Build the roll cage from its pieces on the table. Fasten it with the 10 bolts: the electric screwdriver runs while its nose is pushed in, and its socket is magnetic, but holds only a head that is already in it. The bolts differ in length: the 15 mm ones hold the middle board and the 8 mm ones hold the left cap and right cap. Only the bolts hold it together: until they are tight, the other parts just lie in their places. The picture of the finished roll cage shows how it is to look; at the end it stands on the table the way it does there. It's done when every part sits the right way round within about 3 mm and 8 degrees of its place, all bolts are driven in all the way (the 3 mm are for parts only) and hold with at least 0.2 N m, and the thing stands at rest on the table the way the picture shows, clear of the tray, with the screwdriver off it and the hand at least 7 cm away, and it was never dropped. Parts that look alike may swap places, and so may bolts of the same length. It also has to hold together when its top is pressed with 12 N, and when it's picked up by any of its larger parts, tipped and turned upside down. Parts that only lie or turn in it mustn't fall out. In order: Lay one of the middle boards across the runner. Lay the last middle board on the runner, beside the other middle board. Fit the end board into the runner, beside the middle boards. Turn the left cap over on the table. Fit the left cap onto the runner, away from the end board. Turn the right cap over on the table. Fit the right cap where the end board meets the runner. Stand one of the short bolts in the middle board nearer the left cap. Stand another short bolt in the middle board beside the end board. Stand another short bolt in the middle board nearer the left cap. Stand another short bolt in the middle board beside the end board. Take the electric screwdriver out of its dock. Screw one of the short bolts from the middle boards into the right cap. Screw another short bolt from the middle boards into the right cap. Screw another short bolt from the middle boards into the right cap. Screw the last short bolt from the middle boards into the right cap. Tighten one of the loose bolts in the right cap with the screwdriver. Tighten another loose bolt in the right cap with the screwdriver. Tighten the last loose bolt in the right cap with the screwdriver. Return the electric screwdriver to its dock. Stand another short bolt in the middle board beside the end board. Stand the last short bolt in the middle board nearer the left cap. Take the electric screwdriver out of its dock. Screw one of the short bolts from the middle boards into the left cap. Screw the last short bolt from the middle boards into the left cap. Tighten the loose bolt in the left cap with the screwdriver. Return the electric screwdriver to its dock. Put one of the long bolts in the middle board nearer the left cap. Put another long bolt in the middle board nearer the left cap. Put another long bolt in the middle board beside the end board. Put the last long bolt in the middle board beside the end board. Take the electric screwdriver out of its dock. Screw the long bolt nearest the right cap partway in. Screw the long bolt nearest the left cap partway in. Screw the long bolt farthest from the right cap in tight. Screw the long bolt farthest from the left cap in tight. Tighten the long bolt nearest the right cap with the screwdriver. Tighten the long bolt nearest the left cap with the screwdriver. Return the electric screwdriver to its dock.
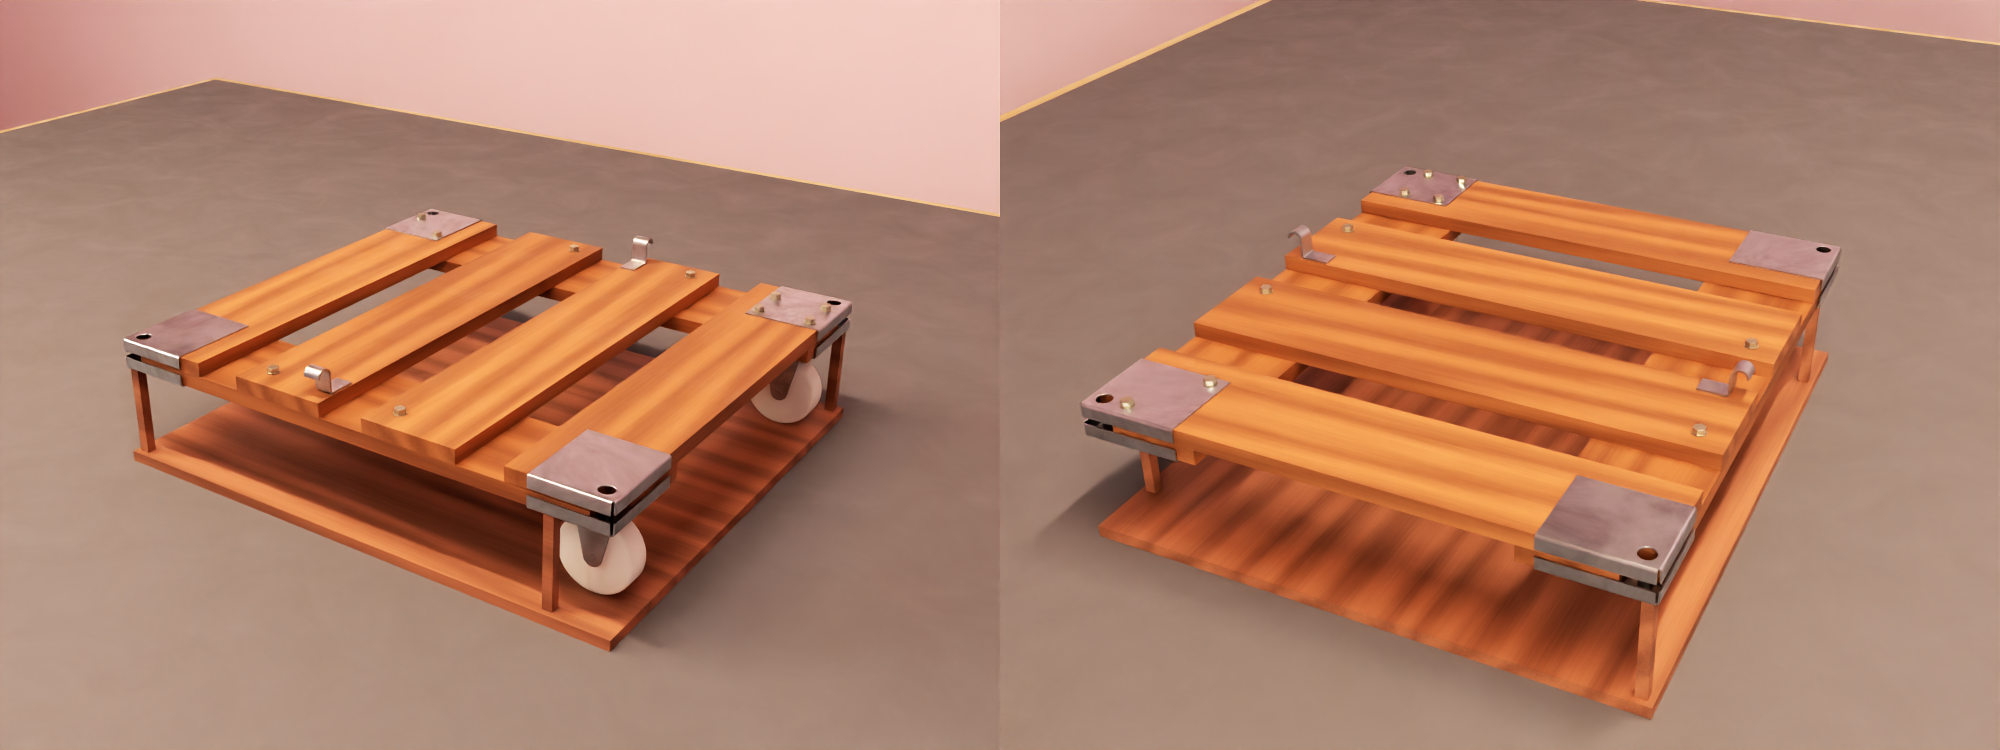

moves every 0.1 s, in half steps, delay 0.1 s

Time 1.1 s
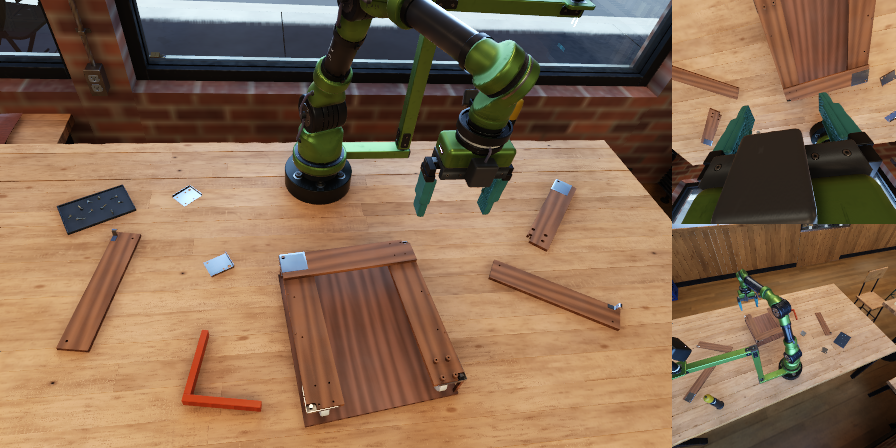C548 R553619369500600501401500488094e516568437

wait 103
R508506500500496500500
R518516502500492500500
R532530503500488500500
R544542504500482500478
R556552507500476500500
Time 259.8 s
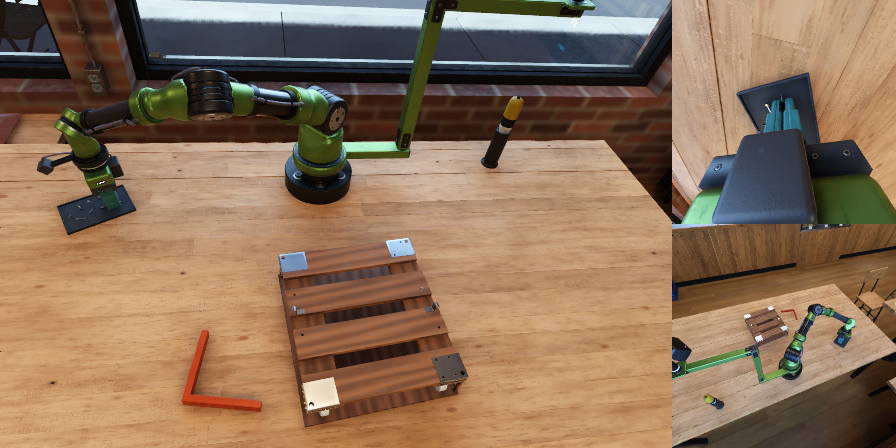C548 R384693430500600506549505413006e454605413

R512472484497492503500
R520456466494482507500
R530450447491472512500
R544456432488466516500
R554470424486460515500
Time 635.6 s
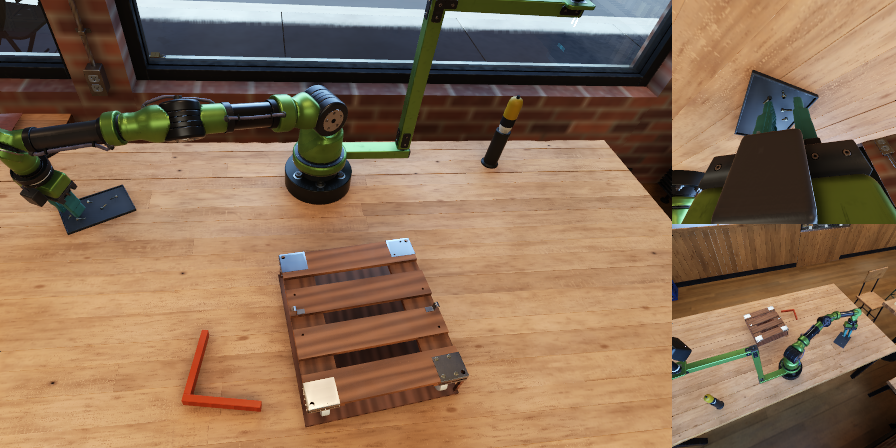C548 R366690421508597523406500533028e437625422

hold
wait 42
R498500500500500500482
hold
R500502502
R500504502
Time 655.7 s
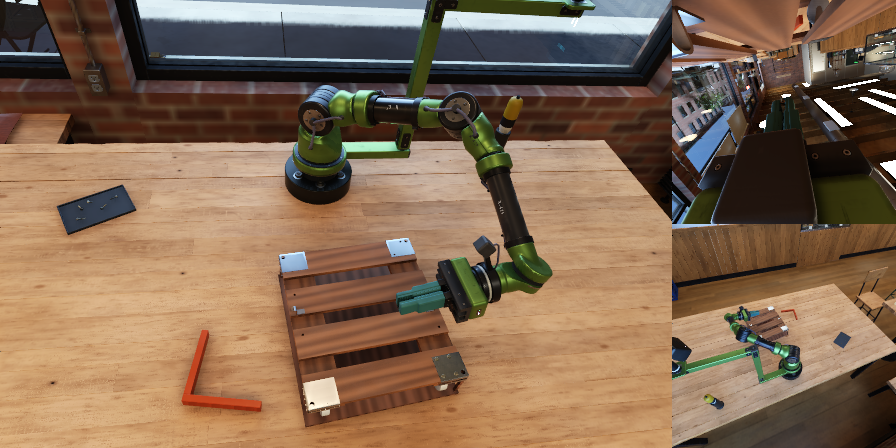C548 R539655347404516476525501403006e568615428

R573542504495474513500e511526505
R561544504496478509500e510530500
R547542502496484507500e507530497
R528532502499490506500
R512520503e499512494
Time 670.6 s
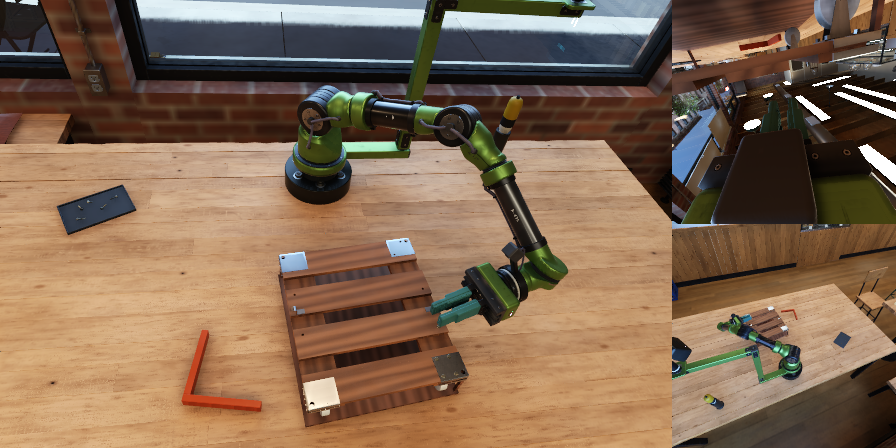C548 R554661347408516466535500406014e565616421

R442486483508542465500
R442500483504542464500
R443508481502542464500
R442512483500544465500
R442512483495546466514
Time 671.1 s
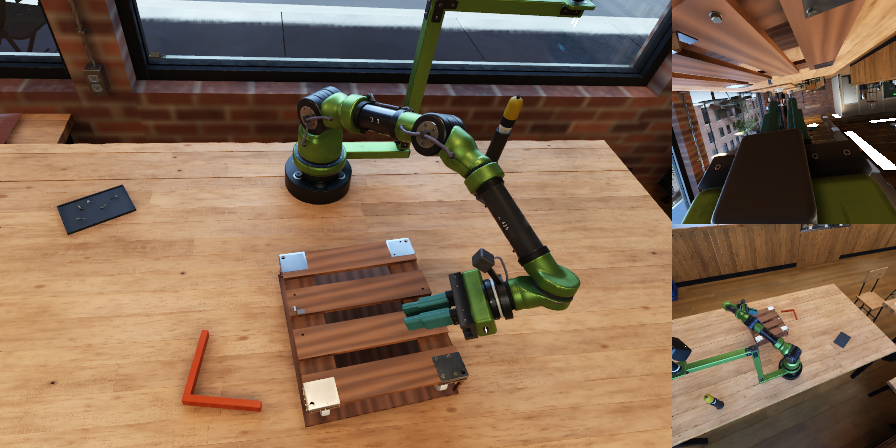C548 R538658342413549502497500400014e552614407

R444512485493546468500
R443512487491546469500
R443510489488546471500
R445510489486546472500
R446510492483548476500
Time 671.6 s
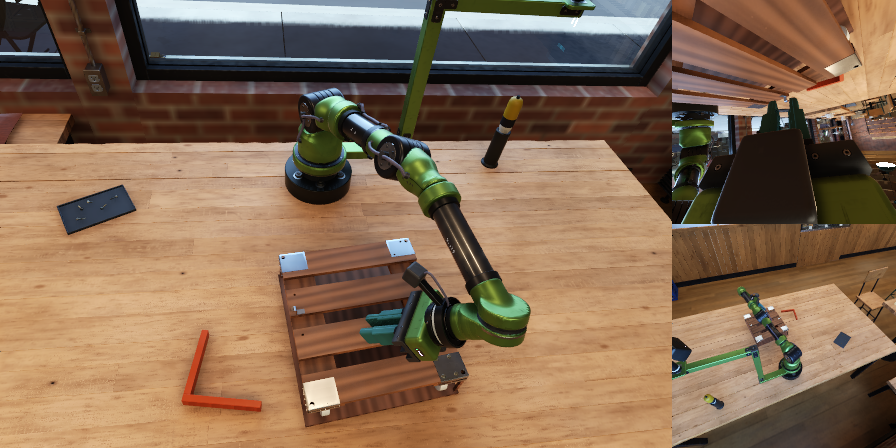C548 R523661338439573531456501410024e535617395

R445508491482550479500
R445506491482550481500
R442506493481550483500
R440506492481550485500e434464501
R440508492480550487500
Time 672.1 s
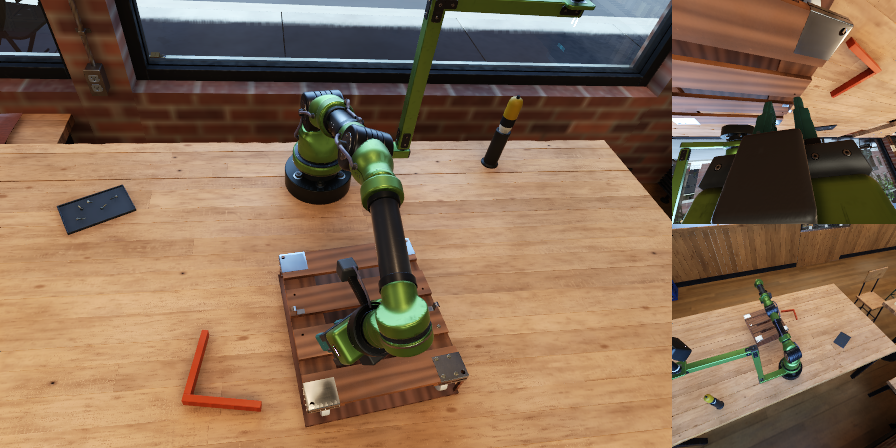C548 R508663336472588538420500440028e518610392

R440506494481552492500
R439504496481554494500
R437504498482554496500
R437504498482554498500
R436504500484554500500
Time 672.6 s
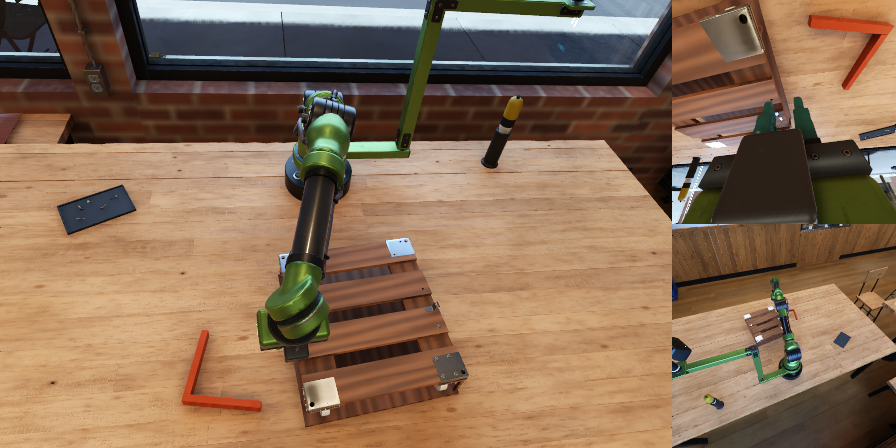C548 R492664334496595530401501485028e503601394

R436502502485554501500
R433504505487554501500
R431504507489554504500
R433506507491554504500
R434506510493556505500
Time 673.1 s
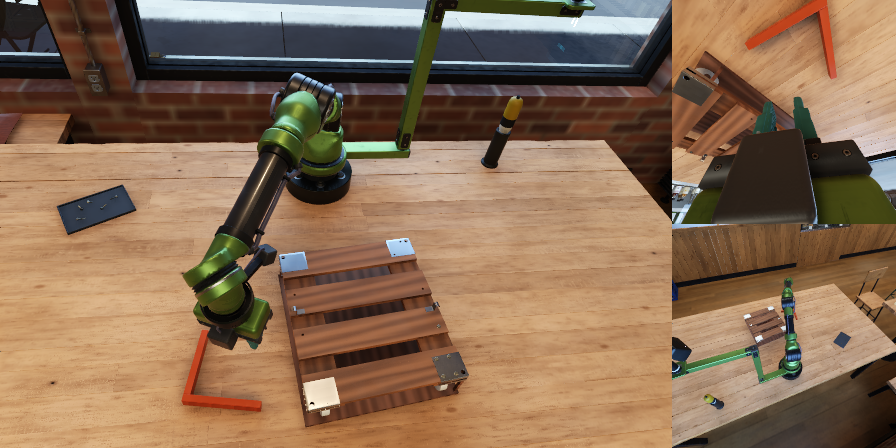C548 R474666335507598516406501535028e495595399

R435506514495556505500
R435504516495556505500
R436504520495556503500
R438504521497556503500
R437504523499556504500
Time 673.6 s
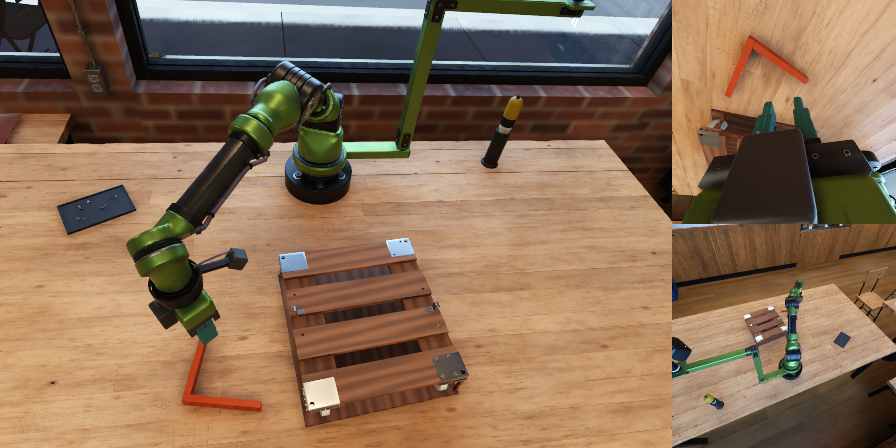C548 R456667339509599506437501578028e489593401

R435504524500556502500
R436504527500556502500
R438504529500556502500
R439504531500554500500
R439504533500554498500
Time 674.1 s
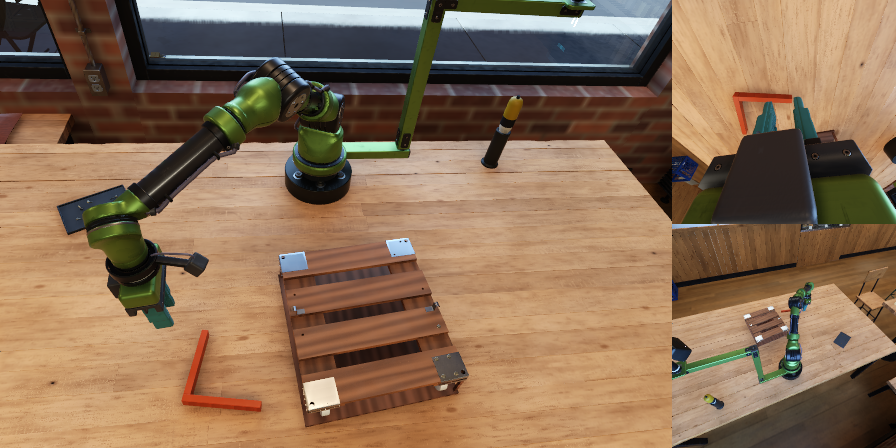C548 R439668346509600501486500599028e484593403

R441504534500556498500
R443506534498556500500
R444506537498556498500
R444504537498556498500
R444504538498556498500
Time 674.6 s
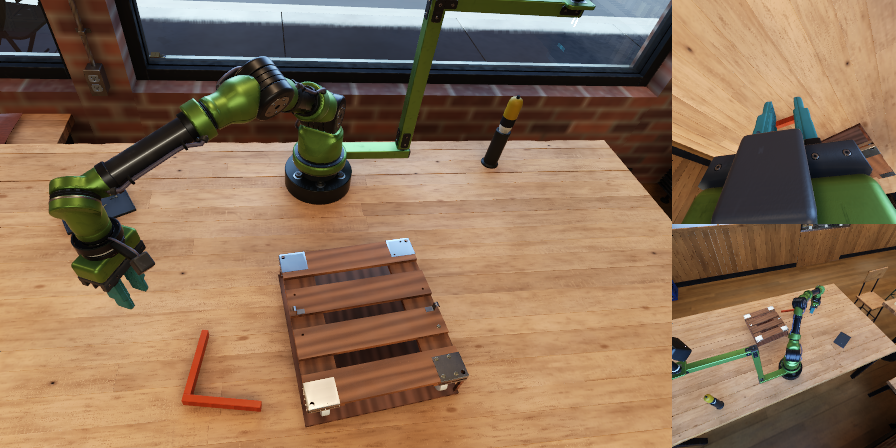C548 R423669355510599496537500593028e477594404

R446504539498556498500
R447504541498556498500e483508502
R447504543497556497500
R449504544497556497500
R449504546496556499500
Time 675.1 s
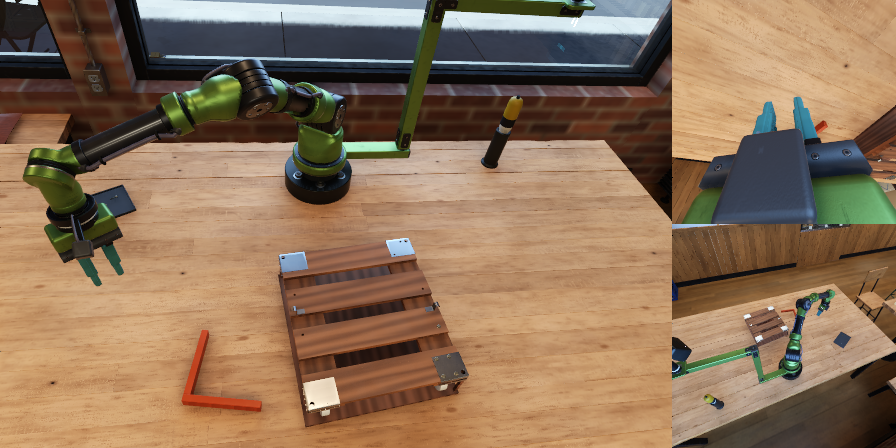C548 R408671366509599489579500561028e471596406

R448504548496554499500
R450502550496554499500
R451502552496556499500
R453504555496556501500
R454504557496556501500
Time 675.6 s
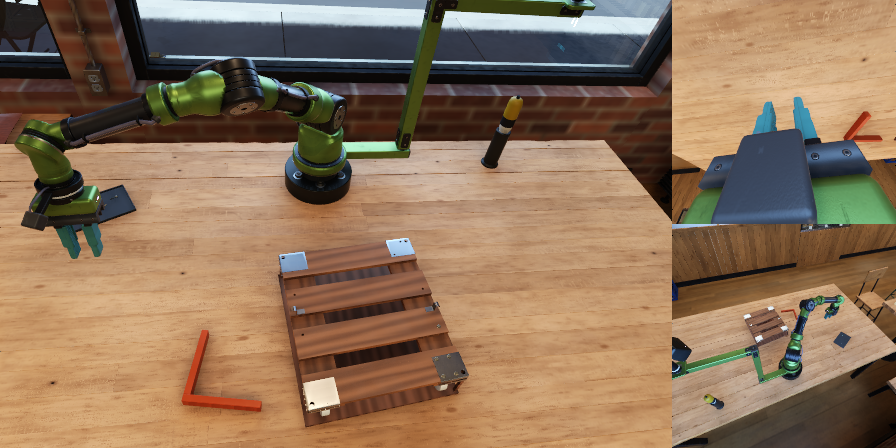C548 R394671379503598482599500512028e466597408

R456504560496556501500
R459504562498556502500
R461504561498556502500
R462504559498556502500
R461506561500556500500
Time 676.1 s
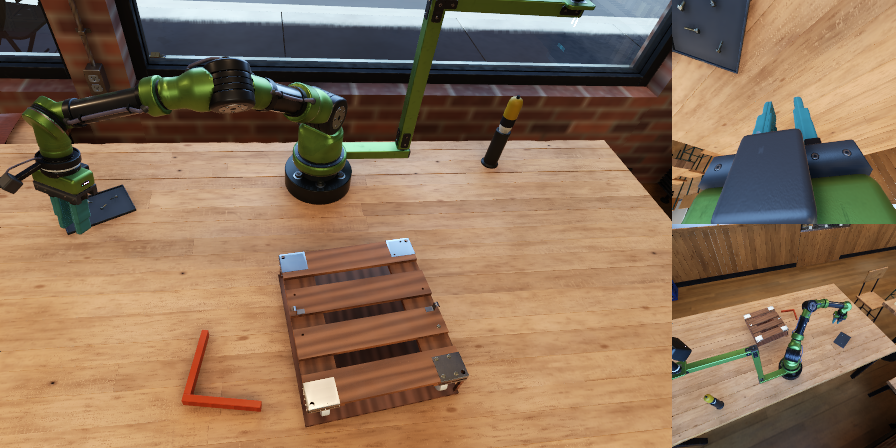C548 R383673395492598480592500460028e463598410

R465506562500556500500
R469504563500556500500e487522493
R472512568500556500500
R474524570502556500500
R476538568502554498500
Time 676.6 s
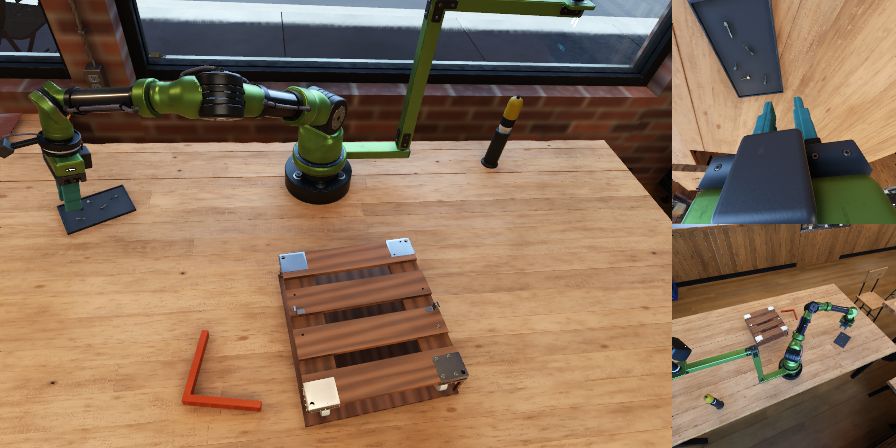C548 R374674412483598487559499419028e459603409

R477550565502550498500
R482552553500542498500
R487546540500532498500
R492534525500520498500
R497522512500510500500
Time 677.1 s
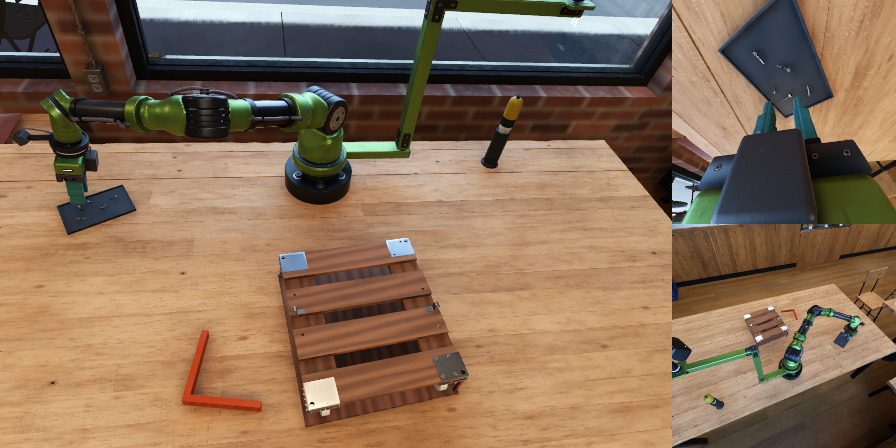C548 R368686428481598496520500402028e452613409

R499510504
R500504500
hold
R500500500
hold
hold
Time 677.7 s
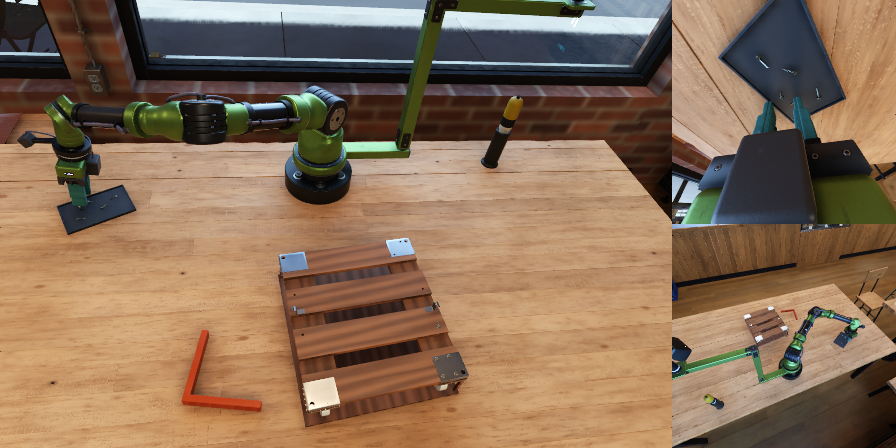C548 R368689430481598497515500401028e451615409

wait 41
R500500500500500500482
hold
R498502502
R498506502501500504500
R498510502501500506500
R498508500
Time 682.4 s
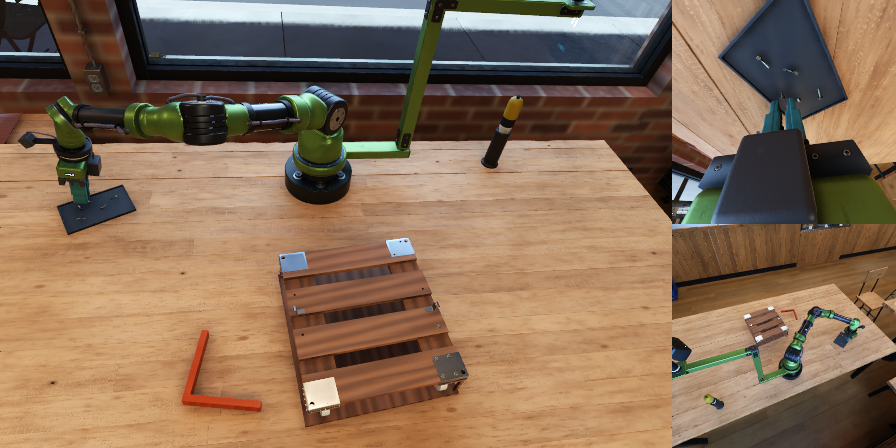C548 R367690430479598497515500401010e451616409

R500508502499500504500
R500508500499502506500
R500506500
hold
hold
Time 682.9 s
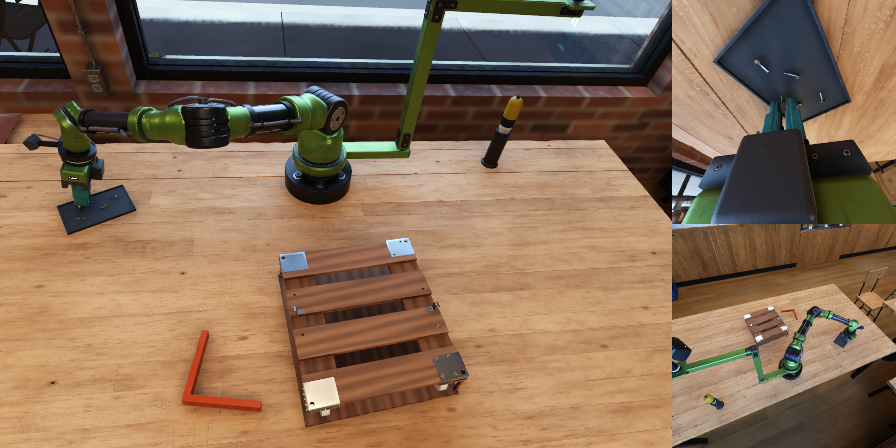C548 R367692430476597497515500401010e452616408

hold
hold
hold
hold
hold
R500500500500500500490
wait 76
R500496498500498500500
R506484493500496502500
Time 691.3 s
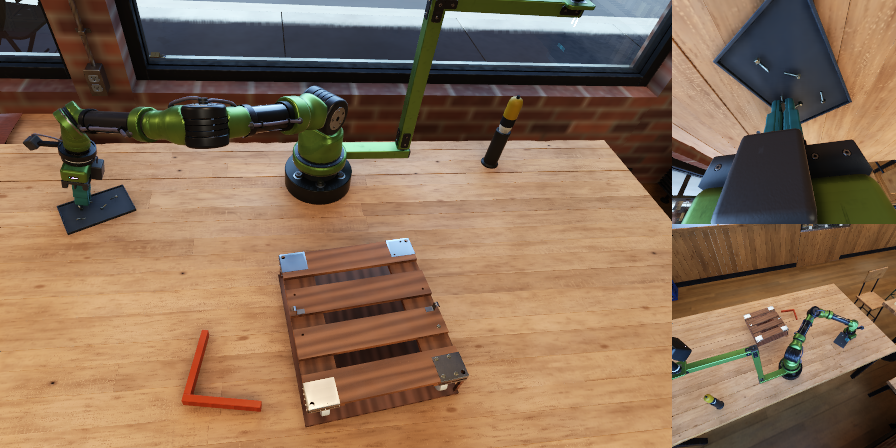C548 R367692430476597497515500401006e452616408

R514468483499490506500
R528454465498478510500
R542452450497468514500
R557462437494460517500
R569472430491454521500e579436494
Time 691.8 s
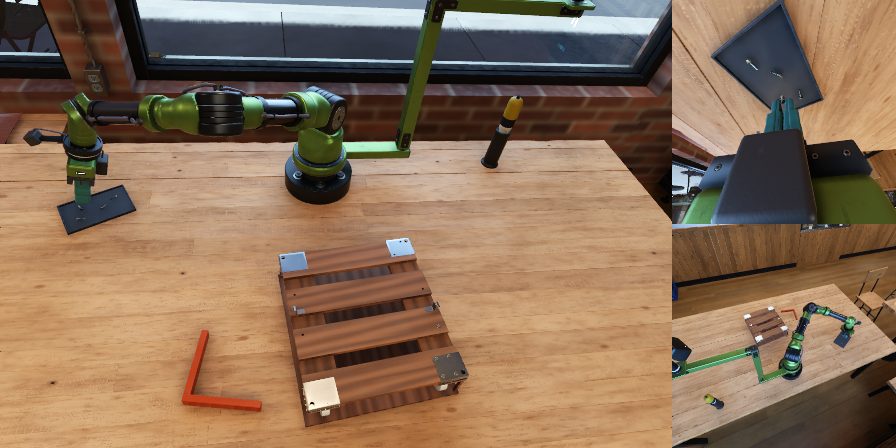C548 R373683423470595491530500405006e461606405

R576480429489450520500
R577486431487450520500
R577488433486450517500
R578488436484448517500
R582486439480448514500
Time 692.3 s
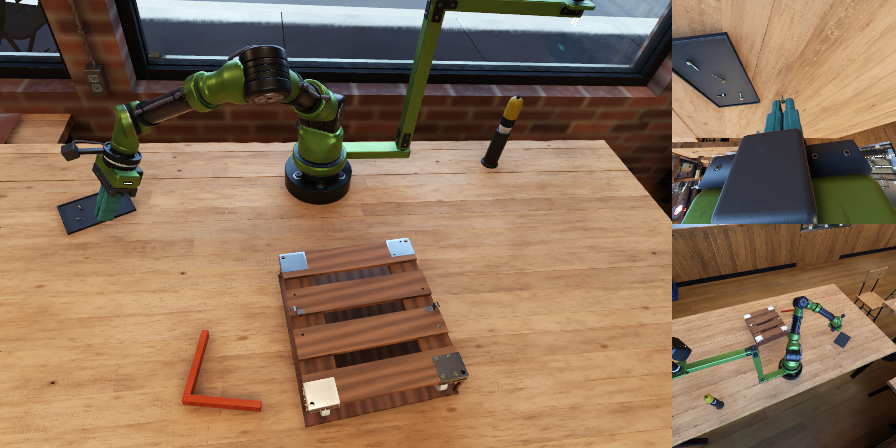C548 R393678404462586465568501427006e480589408

R583486441479448512500
R585488443479448512500e511472533
R588488446477448509500
R592488449478448507500
R591490451476448505500
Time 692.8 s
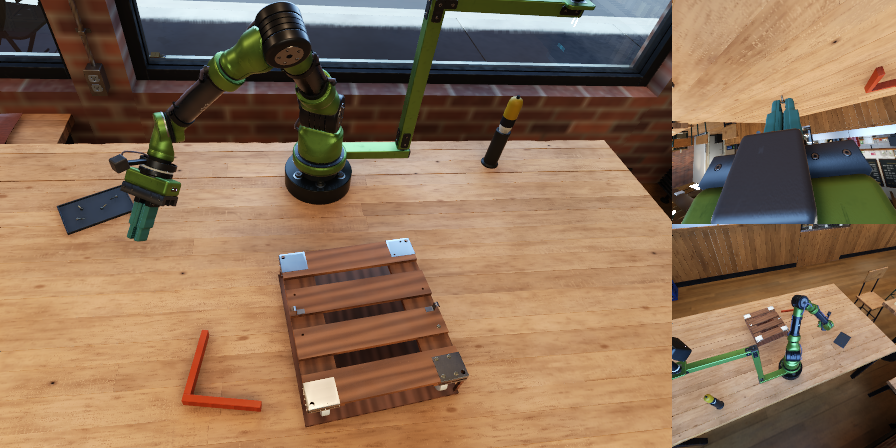C548 R416674389477572434594500467006e484578418

R591492453475448502500
R587490458475448500500
R587488462476448497500
R586488466477448495500
R586488466477448493500
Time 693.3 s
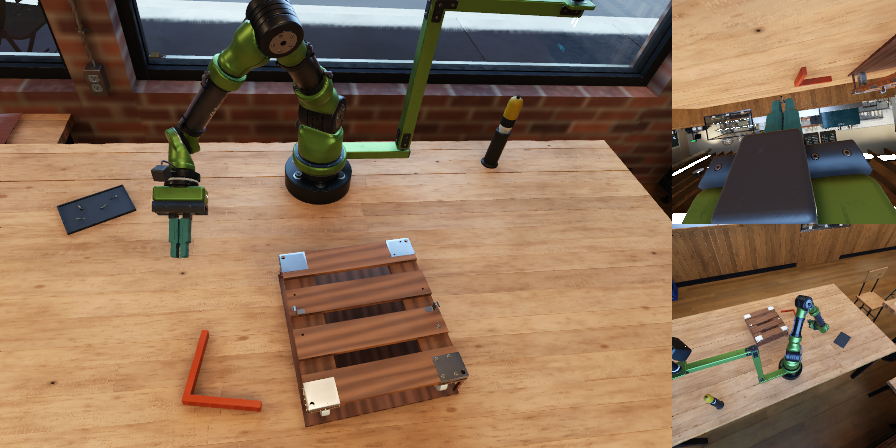C548 R440671377511554417599501513006e480577422

R585490468477448491500
R586492473478448489500
R587492477478450487500
R585490480481450485500
R582490482483450484500
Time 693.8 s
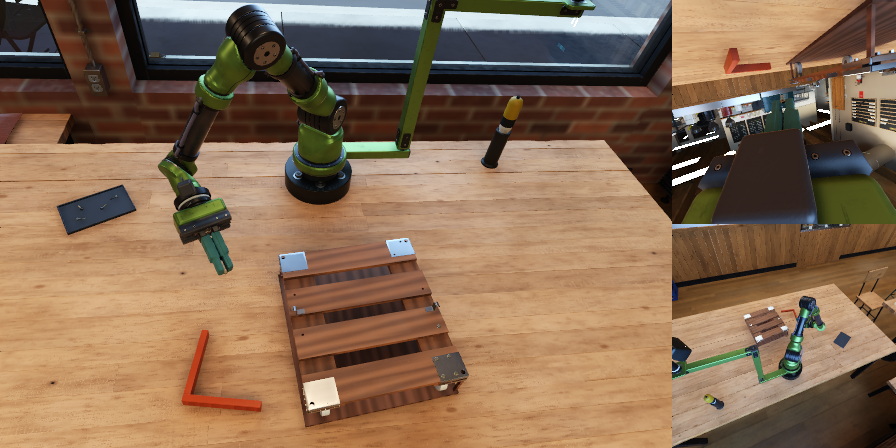C548 R464668368554534423582501558006e473582419

R580490483484450482500
R578492483484450480500
R575494486488452481500
R568498489492458482500
R554504490493466484500
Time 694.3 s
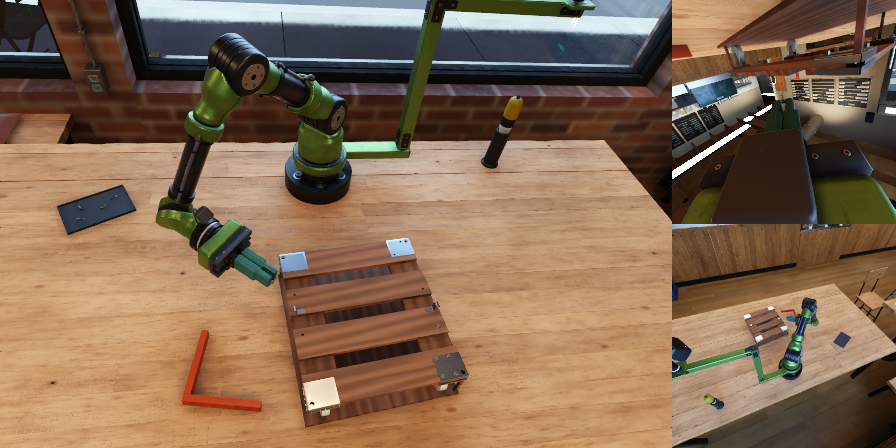C548 R486666364588512453547500588006e467591413

R535510492494476488500
R517510496497488495500
R506506499500496498500
hold
R500500500500500500500
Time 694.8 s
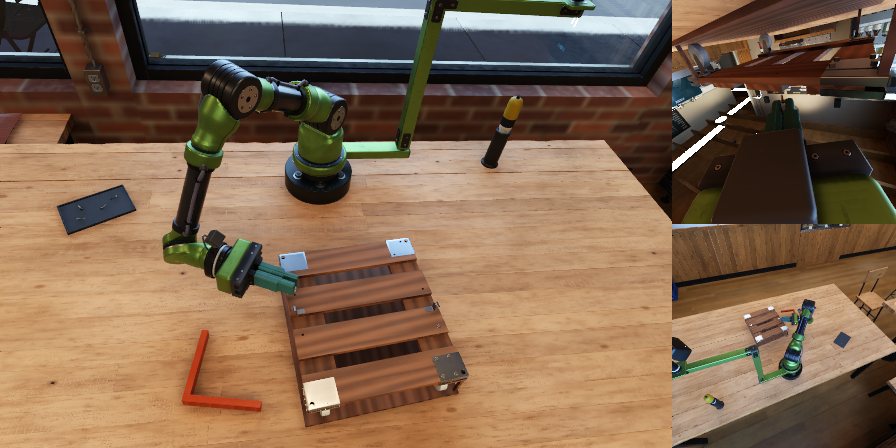C548 R494668362596503471529500596006e465598408

hold
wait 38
R500502500
R500506500
R500508500
R500506500
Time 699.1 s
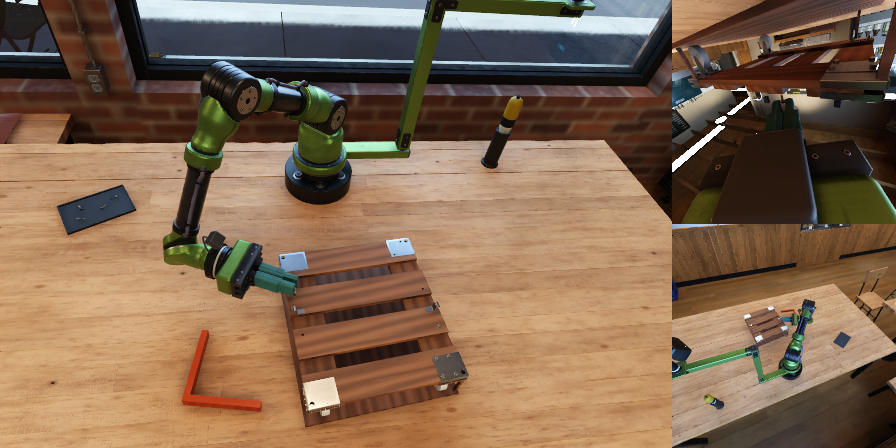C548 R494668362596503471529500596006e464599408

R500506500
R500508500
R500508500
R500506500
R500504500
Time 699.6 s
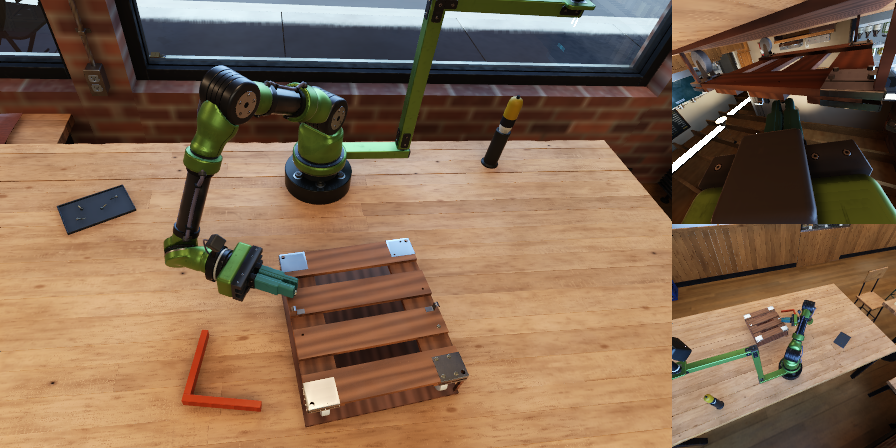C548 R494670362596503471529500596006e464600407

R500504500
R500504500
hold
hold
hold
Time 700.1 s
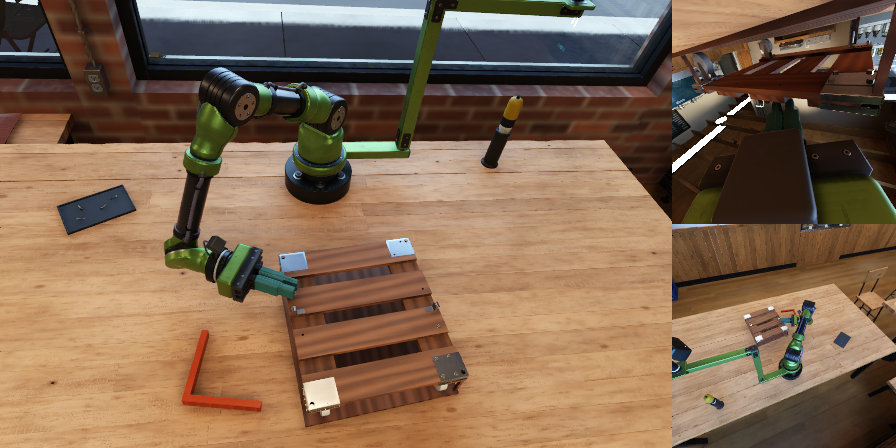C548 R494671362596503471529500596006e464601407

hold
hold
hold
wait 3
R502502500
hold
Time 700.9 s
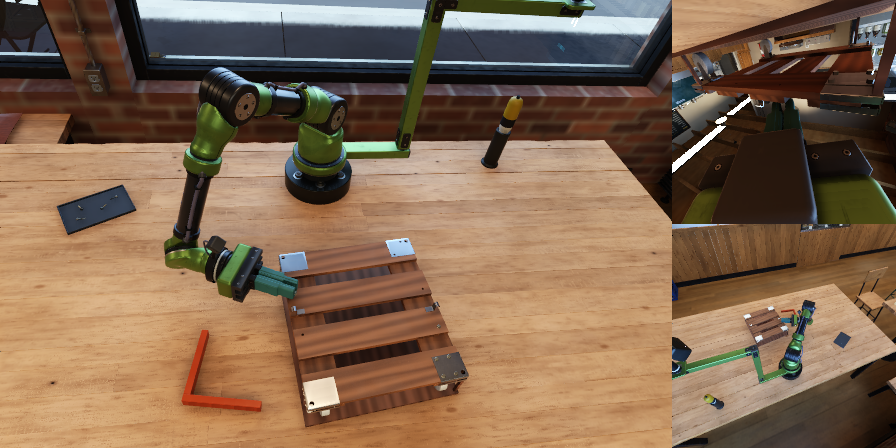C548 R494671362596503471529500596006e464601407

hold
hold
hold
hold
hold
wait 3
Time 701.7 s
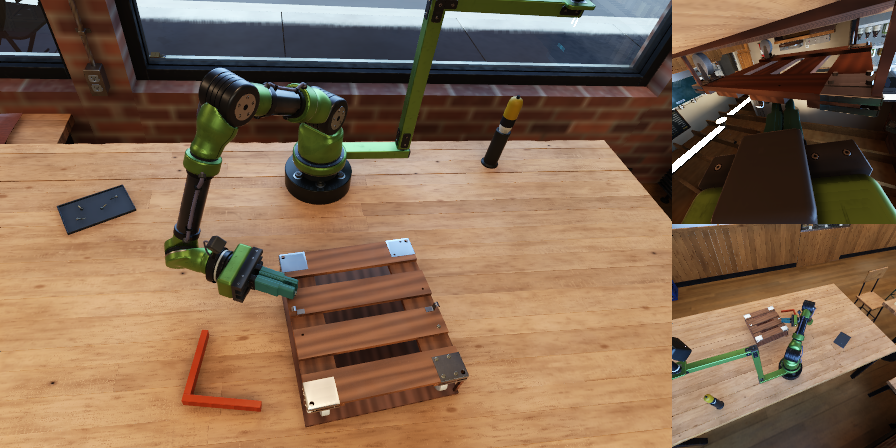C548 R494671362596503471529500596006e464601407

R500500498
hold
R500502498
R500502500500500500515
R500502500500500500508
hold
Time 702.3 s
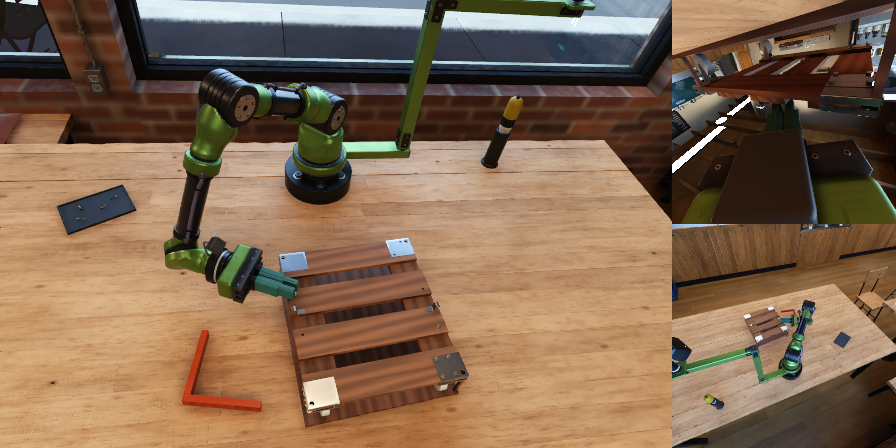C548 R494672362596503471529500596006e464601407

hold
hold
hold
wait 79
R502498500
R504488501500498502500
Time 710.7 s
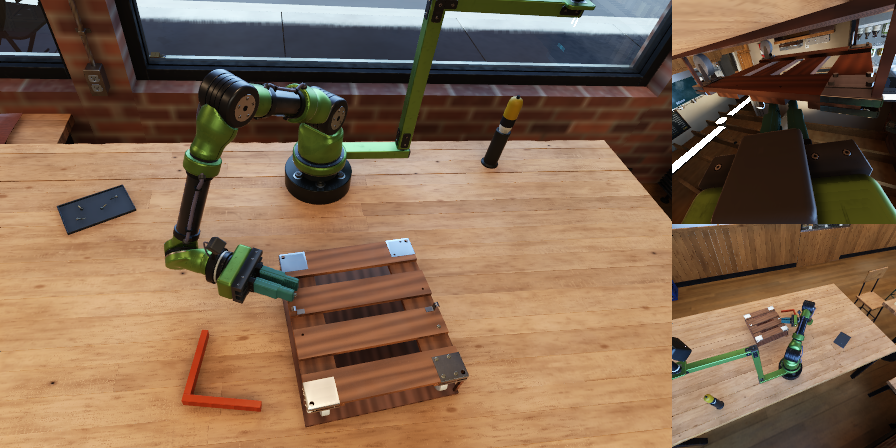C548 R494672362596503471529500596014e463601407

R507478504499494504500
R519470508502486509500
R530468513503476513500
R543476518504464519500
R552488522503456523500
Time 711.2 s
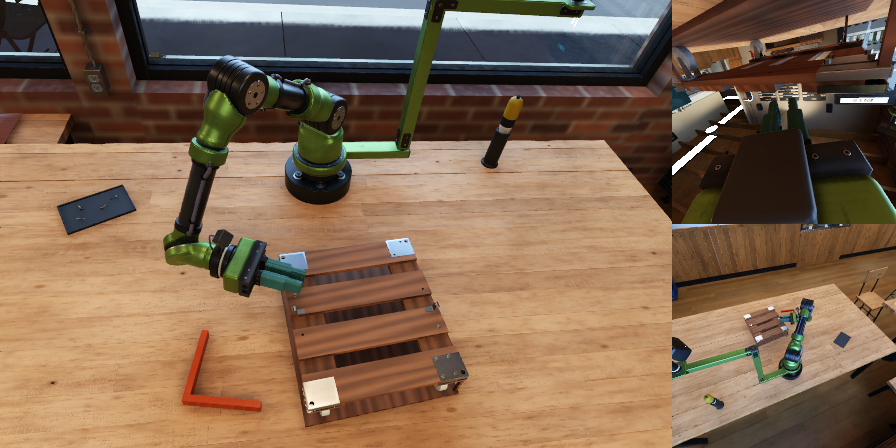C548 R498666364598509481519501598014e468595408

R556496525500454525500
R555498529498452526500
R554498531494450527500
R552498532492450527540
R552498532490452524540
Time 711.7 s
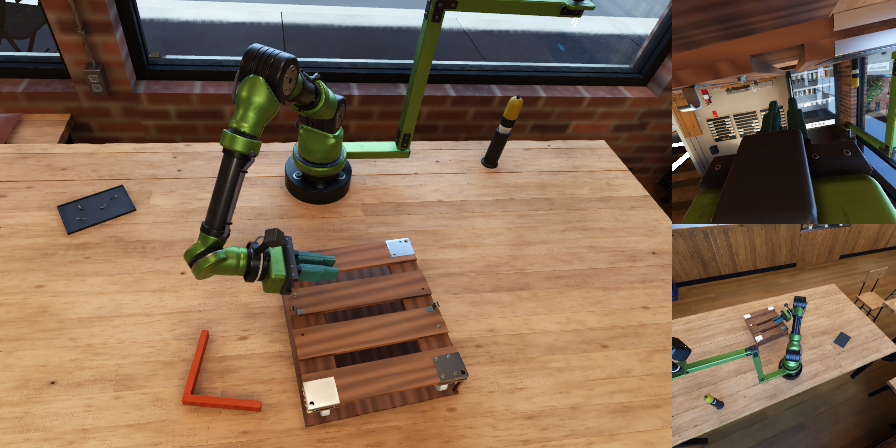C548 R513664371592533523475501597014e481589407

R552496532488452524540
R552498532486450524540
R552500532484450523540
R550500532481452520529
R550498532479452518500
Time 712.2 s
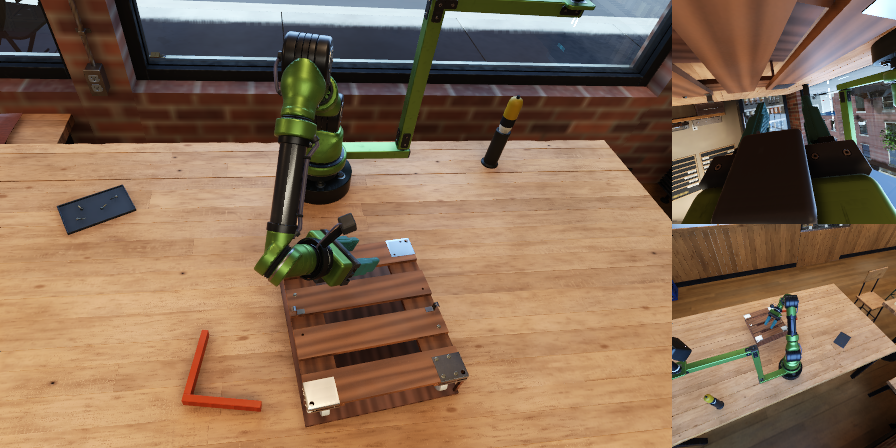C548 R527664380563556554434500575054e496583410

R550498532480450516500
R552498532478450515500
R552498532475452513500
R552498532473452510500
R553496530474452506500
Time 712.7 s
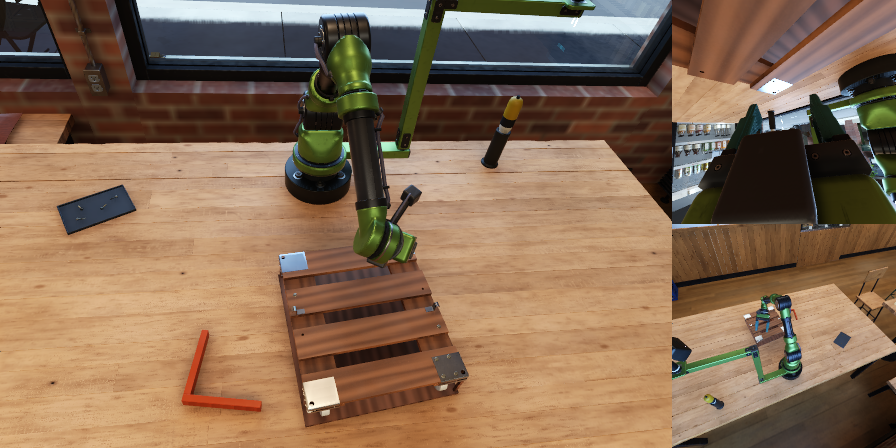C548 R541663389525575561407501538070e509577417

R551496530474452504500
R550496532473452502500
R550494532473450500500
R550494532472450498500
R550496534472452496500
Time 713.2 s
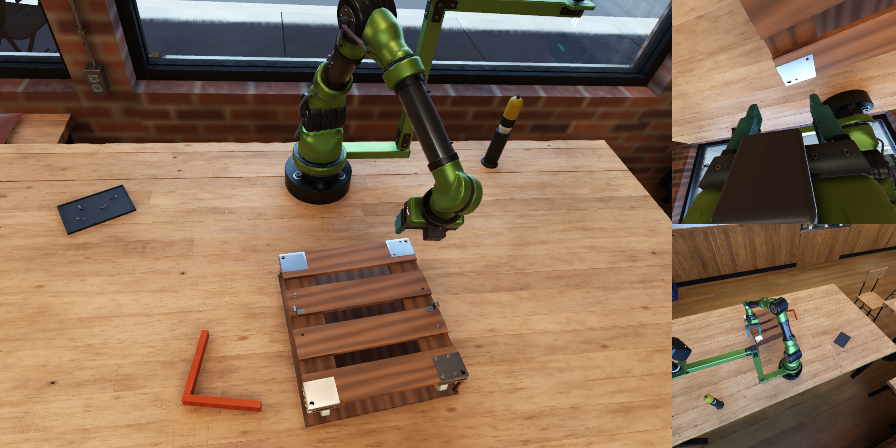C548 R555662398497589545400501492070e517572427

R551498538473452492500
R550496540476452490500
R552494541476452488500
R552494541477452484500
R552492543479450483500
